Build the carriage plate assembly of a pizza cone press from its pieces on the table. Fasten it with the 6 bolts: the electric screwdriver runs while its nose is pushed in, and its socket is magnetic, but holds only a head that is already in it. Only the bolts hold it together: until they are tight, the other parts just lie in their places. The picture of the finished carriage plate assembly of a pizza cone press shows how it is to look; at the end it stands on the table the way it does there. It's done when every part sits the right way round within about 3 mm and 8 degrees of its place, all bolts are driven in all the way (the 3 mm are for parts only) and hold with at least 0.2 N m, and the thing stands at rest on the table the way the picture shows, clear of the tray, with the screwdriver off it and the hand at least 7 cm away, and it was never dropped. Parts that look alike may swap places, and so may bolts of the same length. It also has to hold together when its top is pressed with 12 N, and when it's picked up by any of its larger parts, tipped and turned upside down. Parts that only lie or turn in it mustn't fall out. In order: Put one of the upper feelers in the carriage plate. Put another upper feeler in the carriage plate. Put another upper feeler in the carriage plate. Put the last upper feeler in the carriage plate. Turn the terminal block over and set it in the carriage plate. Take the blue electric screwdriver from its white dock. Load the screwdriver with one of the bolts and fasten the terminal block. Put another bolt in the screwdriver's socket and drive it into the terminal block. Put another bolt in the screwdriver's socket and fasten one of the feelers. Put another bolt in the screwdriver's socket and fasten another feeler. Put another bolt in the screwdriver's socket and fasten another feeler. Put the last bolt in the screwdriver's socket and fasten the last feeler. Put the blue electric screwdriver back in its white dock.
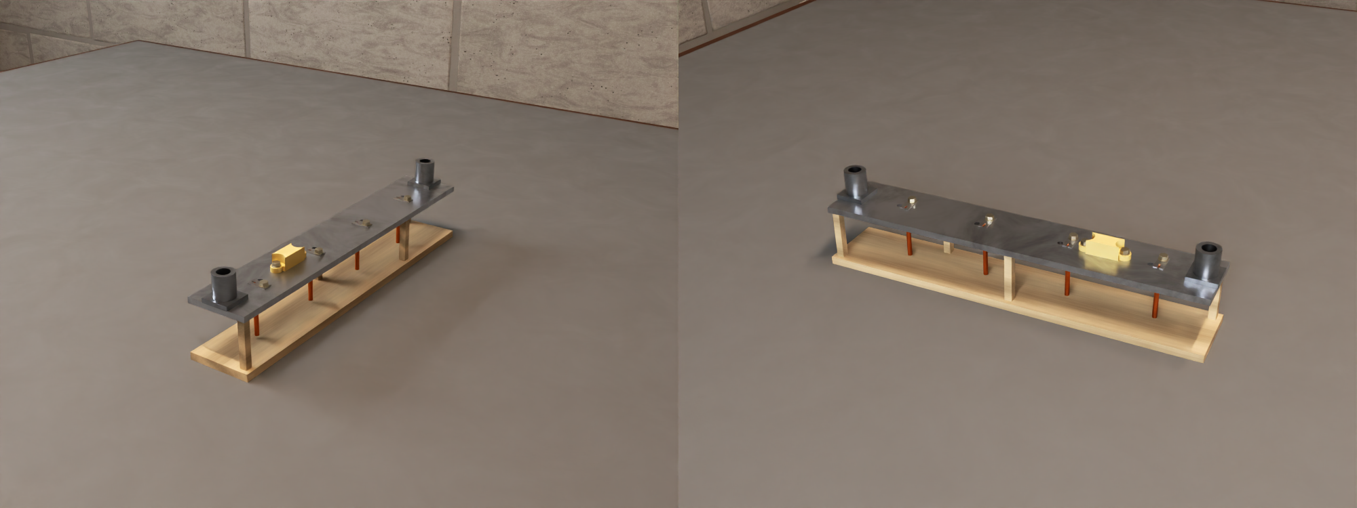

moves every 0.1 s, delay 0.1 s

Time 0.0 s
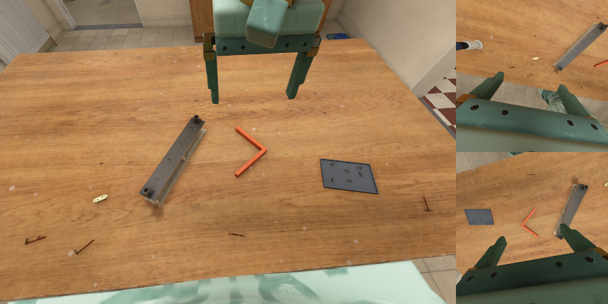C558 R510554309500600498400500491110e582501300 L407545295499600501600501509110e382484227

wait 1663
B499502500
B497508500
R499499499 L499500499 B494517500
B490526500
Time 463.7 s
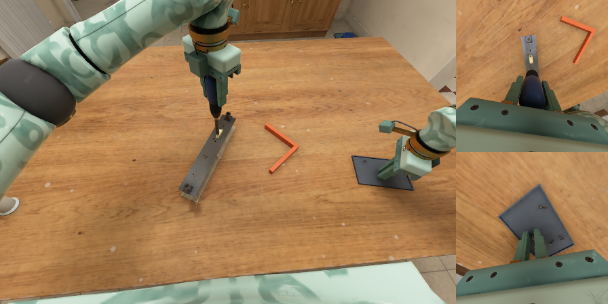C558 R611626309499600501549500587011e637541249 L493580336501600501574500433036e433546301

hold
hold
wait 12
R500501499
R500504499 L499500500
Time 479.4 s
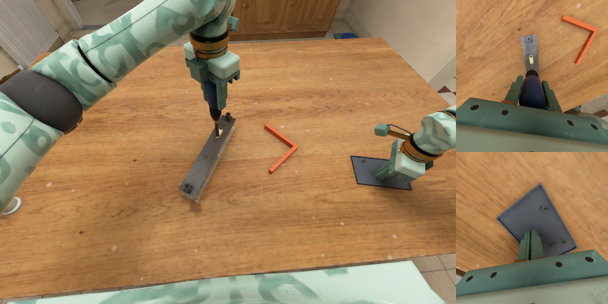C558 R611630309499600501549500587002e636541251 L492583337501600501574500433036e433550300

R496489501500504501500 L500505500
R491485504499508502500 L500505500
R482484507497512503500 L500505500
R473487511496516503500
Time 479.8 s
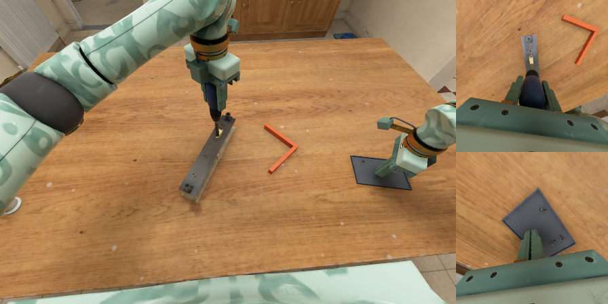C558 R608625310497600500556502583002e637541251 L492584337501600501574500433036e433550301

R465490514496519503500
R461492516496520504500e491501529
R459494516495520504500
R459494517495520503500
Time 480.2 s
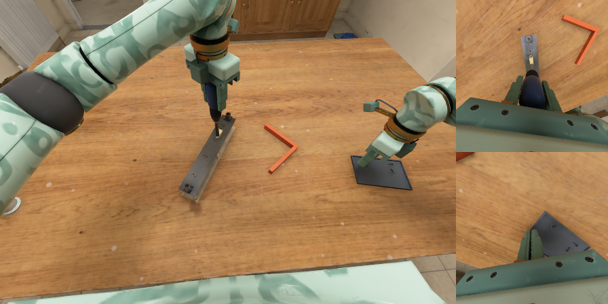C558 R593620316491600496577509564002e634541260 L492584337501600501574500433036e433550300

R459495516495520503500
R459494516495519503500
R460494516494519503500
R460493516494520503500 L500504500
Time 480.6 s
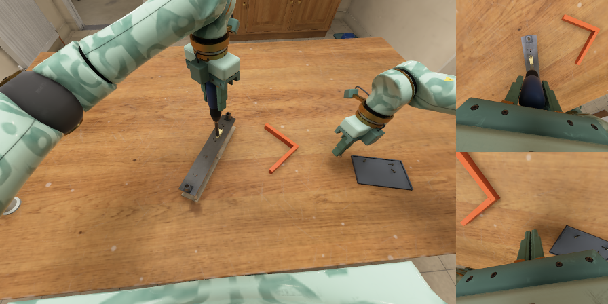C558 R576618323485599491591517538002e628542273 L492584336501600501574500433036e433550300

R460494516493520503500
R460494517493520502500
R459494517493520502500
R459494517493519502500
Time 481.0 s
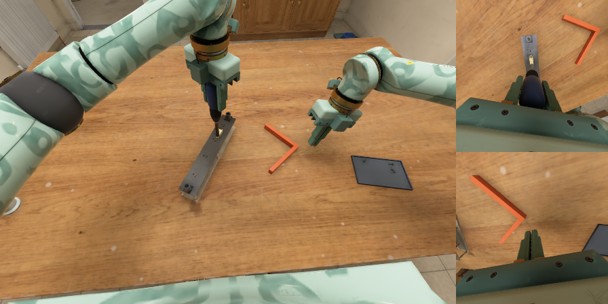C558 R559615330479597486597522508002e619545285 L492584336501600501574500433036e433550300

R460494516492519501500
R460494516492519501500e471502523
R460494516492519501500
R459493517492519501500 L499504500
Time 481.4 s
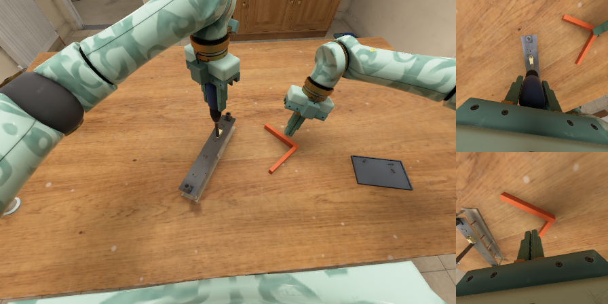C558 R541613338473594481595523478002e607547296 L492584337501600501574500433036e433551300

R459494516491519500500
R460493517491518500500
R460493517490518500500
R459493517490518500500
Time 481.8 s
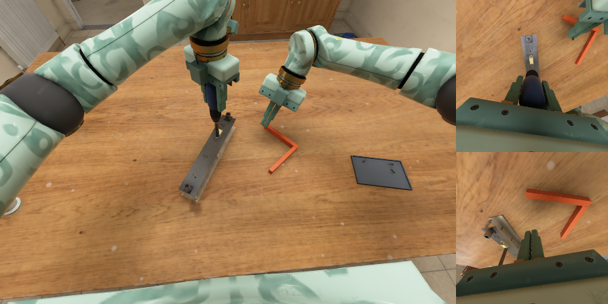C558 R524610345467591476585518450002e593549304 L492585337501600501574500433036e433551300

R458493516490518499500
R459493516490518499500
R463495516491517499500 L500504500
R468498514492514499500
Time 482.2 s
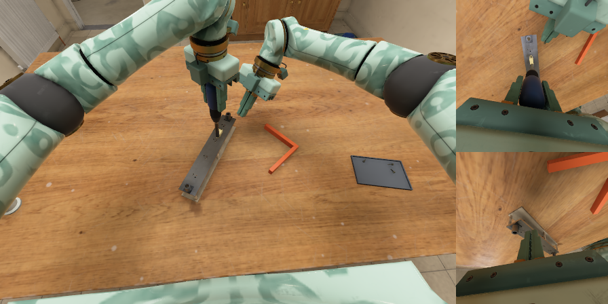C558 R507608352461588472569507428002e575550310 L492585337501600501574500433036e433551300

R476502510494510500500
R485505507496507500500
R494508504
R498509502 L500504500501500501500
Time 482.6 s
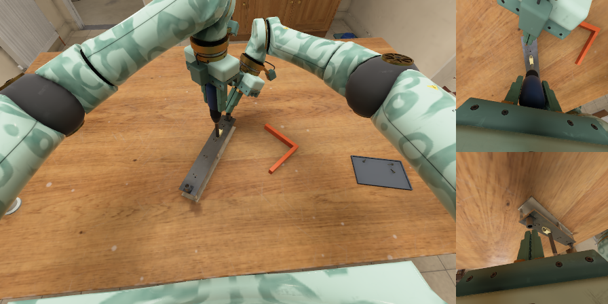C558 R498609356458585470558500419002e560551311 L492585337501600501574500433036e433551300

R500508500
R500505500
L500503500
R500502500
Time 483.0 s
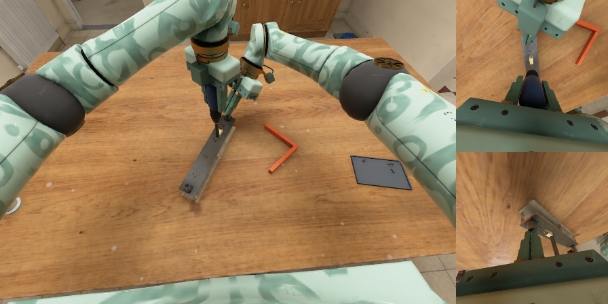C558 R498611356458585470558500419002e557552311 L492585337500600501574500433036e433551300

hold
L500504500500501500500
hold
hold
hold
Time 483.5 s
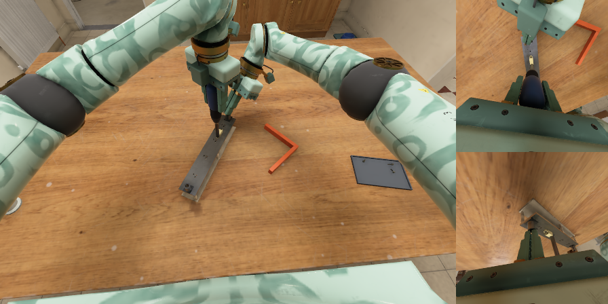C558 R498611356458586470558500419002e557552311 L493585337500600501574501433036e433551300

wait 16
L499503500
L499502500
L500501500
L500499500
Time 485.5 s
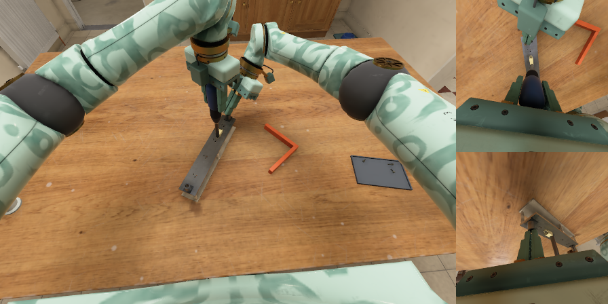C558 R498611356458585470558500419002e557552311 L492585337501600501574500433036e433551300

L500496500
L499493500
L499489499
R501499499 L497485498502500498500
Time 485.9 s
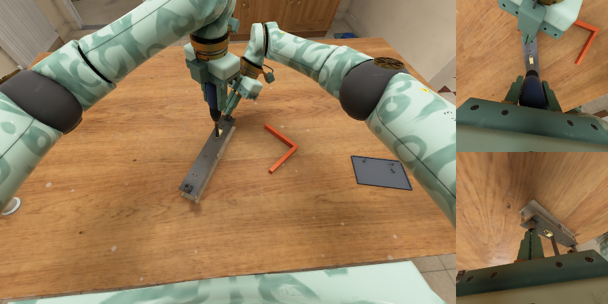C558 R498611356458585470558500419002e557552310 L492583336501600501574500433036e433550300

R501495498499500501500 L496484497504500495500
R501489492497500504500 L491481494508500488500
R501485485495500507500 L485479491511500483500e461524488
R502484478493500510500 L482479489514500478500
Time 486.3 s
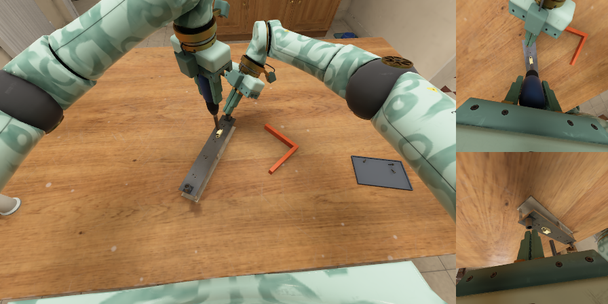C558 R498608354455583468558500419002e560552310 L489576335512599510574498433036e426549299

R503485475492500511500 L482480490516500477500
R504489480493500510500 L487486492514500480500
R503494486495500507500 L493493495510500486500
R501497493497500504500 L498499499505500492500
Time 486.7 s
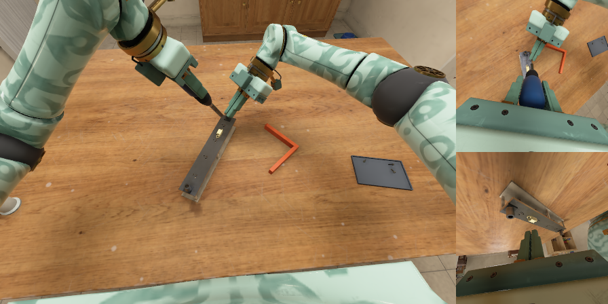C558 R500603346444573461558500418002e573555309 L483569331541586530572490431036e411565291

L501502501502500497500
L502501501501500499500
L501500499
R501499499
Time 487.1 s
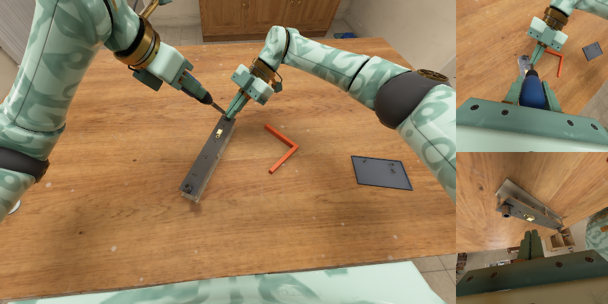C558 R499603344442571459558500418002e574556308 L483570331545583533572488431036e410570287

hold
hold
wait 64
R499498499
R499497499
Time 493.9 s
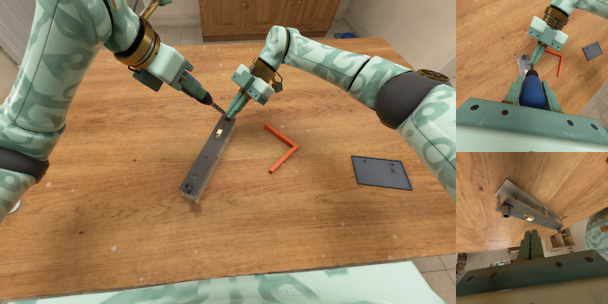C558 R500603344442571459558500418002e575556308 L483570331545583533572488431036e410570287

R498495498
R498495498
R498496498
R498497498
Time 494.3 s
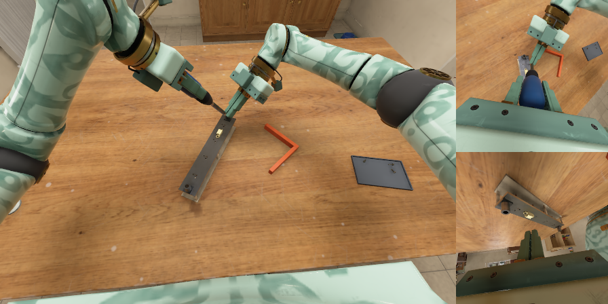C558 R499601344442571459558500418002e575555308 L483570331545583533572488431036e410570287

R498497499
R499497499
L500499499501503501500
L500499500503507502500
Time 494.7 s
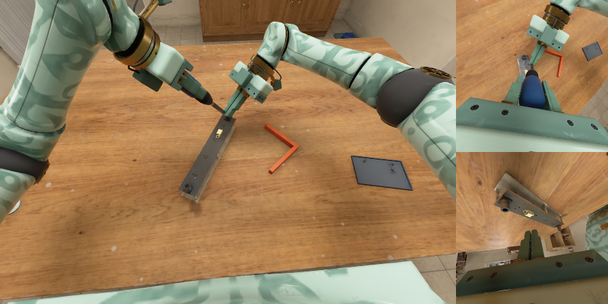C558 R498600344442571459558500418002e574555308 L483570331545583533571489431036e410570287

R500499499 L500499499505510503500e505505499
L500499499506510504500
hold
L500499499500500500500
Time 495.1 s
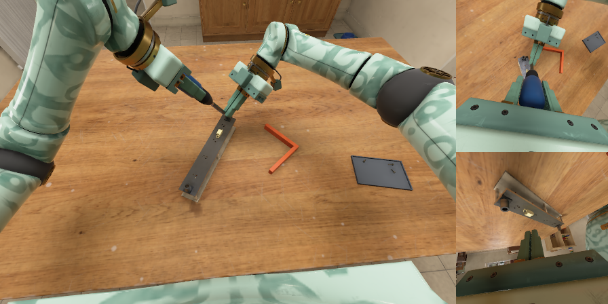C558 R498600344442571460558500418002e575555308 L483570331545583532562497422036e411572287

L500499499498497499500
hold
hold
hold
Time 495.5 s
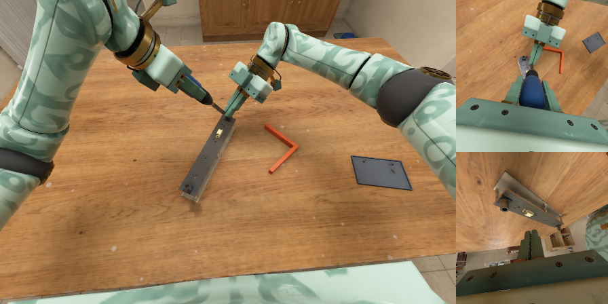C558 R498600344442571459558500418002e575555308 L483570331545583532564495423036e411571287

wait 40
R500499499500500500515
R500499499500500500509
hold
hold
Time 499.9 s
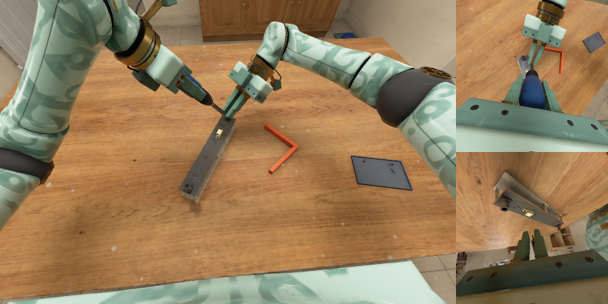C558 R498600344442571459558500418011e575555308 L483570331545583532564495423036e411571287

hold
R503498501 L499497499500499500500
R507497503 L499496500498498501500
R516496504500501498500 L502496504494496504500
R525497502500502496500 L506499510491493507500
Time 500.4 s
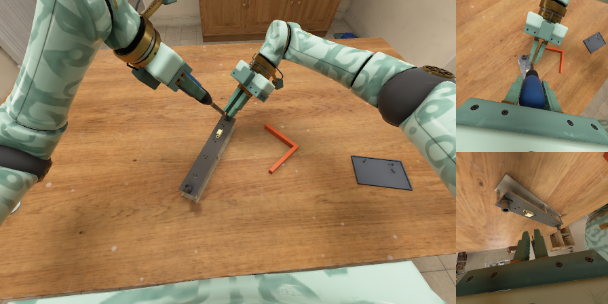C558 R500600345442571459558500418011e575554308 L483570332543585531566494425036e411570288

R536500498500503494500 L513504517488489510500
R544505494501504492500 L517508522485487512500
R549508491501506490500 L520509525485486513500
R551509489500507489500 L519510525486485514500
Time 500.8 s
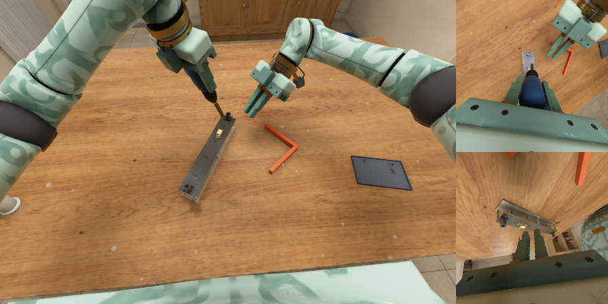C558 R516601344448577463553495415011e586552306 L488572340525595517578491438036e419557296

R551509488500507489500 L516511521488485514500
R551509487501507489500 L513511516491487512500
R551509487502507489500 L509511510494491509500
R551509487502507489500 L505511505497494506500
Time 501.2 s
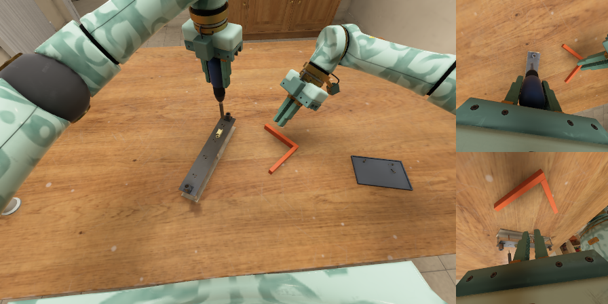C558 R537605339456585470542489410011e602550298 L495578348504600503589498455036e439545301

R552509487501507489500 L501508501499497503500
R552508487501508489500 L500505499
R552508487502508489500
R552509487503508489500
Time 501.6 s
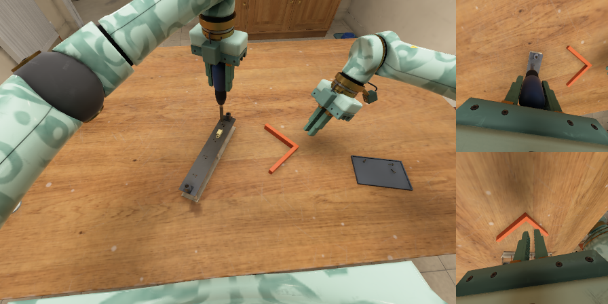C558 R559609334467591476529486405011e616547288 L496581349500600502591500459036e444544301

R551509487503508490500
R551509488503508490500
R551509488503508490500
R552509488503508490503
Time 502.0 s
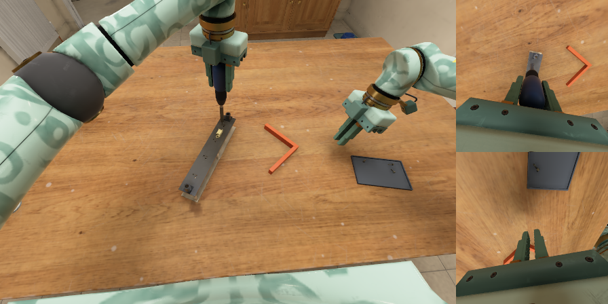C558 R581613329478596484515487402011e626545275 L496581349500600502591500459036e444544301

R552509487503509491500
R552509487504509491495
R551509487504508491500
R548509488505508491500
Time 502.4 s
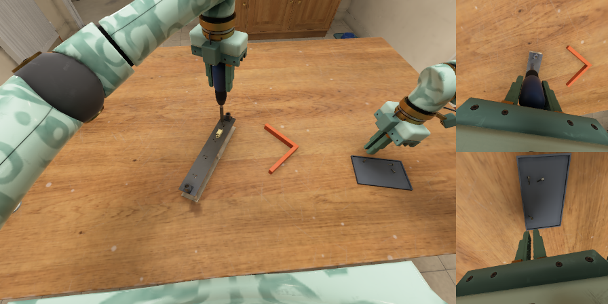C558 R603617324489599491501491400007e632543263 L496581349500600502591500459036e444544301

R541511490505508492500
R532513493504507493500
R521515496503505495500
R511514498502504497500
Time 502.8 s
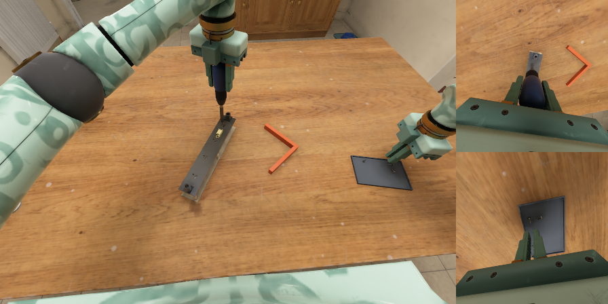C558 R619622320499600498490498401007e635542255 L496581349500600502591500459036e444544301

R504510499501502498500
R501506499
R500503499
hold
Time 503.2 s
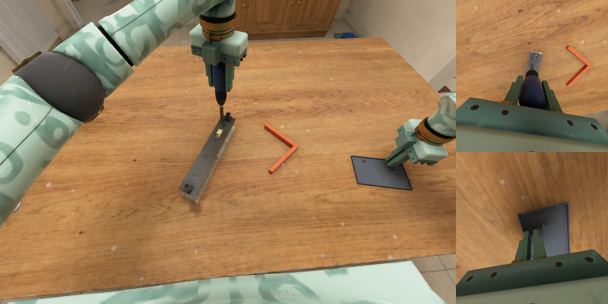C558 R621627320502600499488499401007e635543254 L496581349500600502591500459036e444544301

hold
hold
hold
hold
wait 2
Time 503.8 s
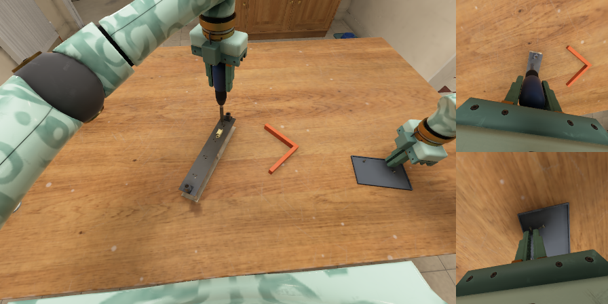C558 R621627320502600499488499401007e635543255 L496581349500600502591500459036e444544301

hold
hold
hold
hold
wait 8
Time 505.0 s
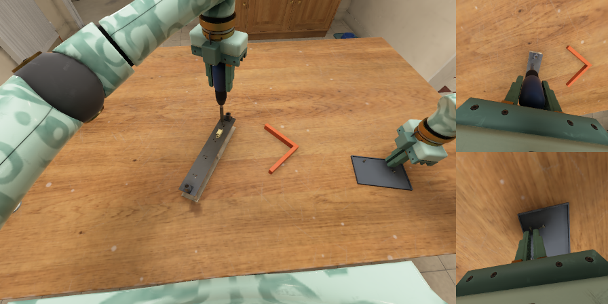C558 R621627320502600499488499401007e635543255 L496581349500600502591500459036e444544301

hold
hold
hold
hold
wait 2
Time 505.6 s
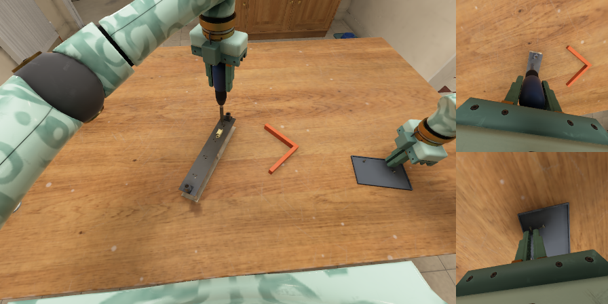C558 R621627320502600499488499401007e635543255 L496581349500600502591500459036e444544301

hold
hold
hold
hold
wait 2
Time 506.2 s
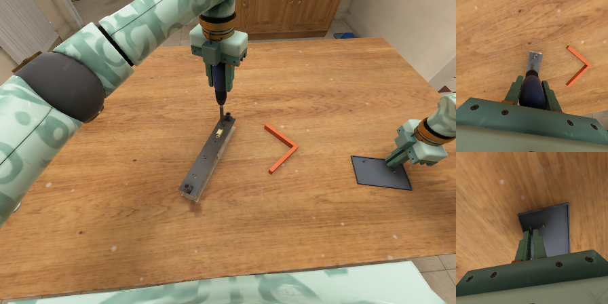C558 R621627320502600499488499401007e635543255 L496581349500600502591500459036e444544301

hold
hold
hold
hold
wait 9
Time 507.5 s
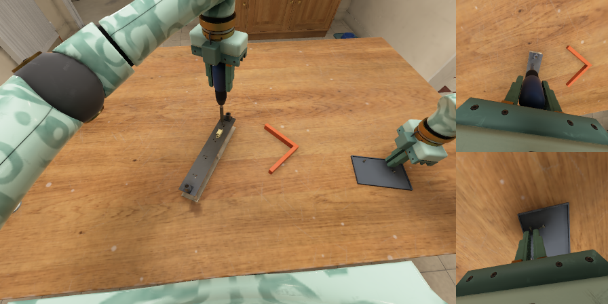C558 R621627320502600499488499401007e635543255 L496581349500600502591500459036e444544301

hold
hold
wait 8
R500502500500499500500 L500499499
R500505500501498500500 L499500499
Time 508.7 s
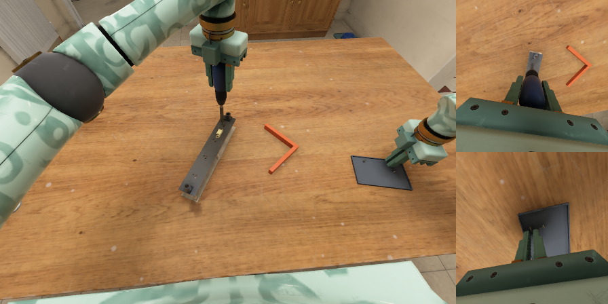C558 R621627320502600499488499401007e635543255 L496581349500600502591500459036e444544301

R500506499
R499505499 L500500499
R499503499 L500500499
hold
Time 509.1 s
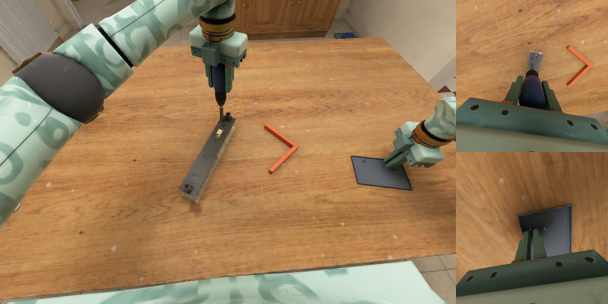C558 R621629320502600500490500401007e635543255 L496582349500600502591500459036e444545301

R500501499 L500500500
R500501499500500500493 L500501500
hold
hold
